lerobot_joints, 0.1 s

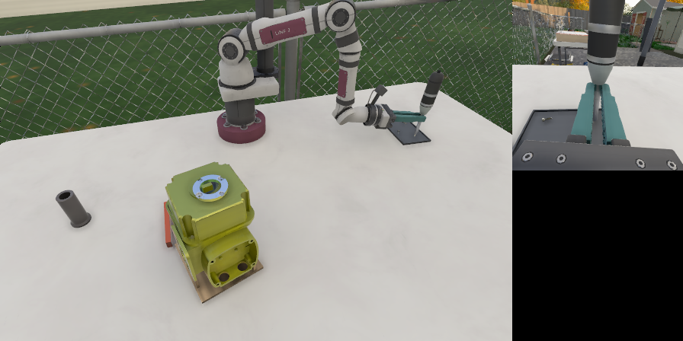R joints -63 67 109 135 96 -28, 203 537 78, 20 97 -10, 98 -20 0, 9. Camera 866 -125 561, -74 15 -65, 22 97 -4
{"j1.pos": -62.9, "j2.pos": 66.9, "j3.pos": 108.9, "j4.pos": 135.0, "j5.pos": 95.6, "j6.pos": -27.6, "grip.pos": 12}

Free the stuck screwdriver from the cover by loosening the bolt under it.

{"j1.pos": -63.0, "j2.pos": 67.0, "j3.pos": 108.8, "j4.pos": 135.0, "j5.pos": 95.8, "j6.pos": -27.7, "grip.pos": 0}
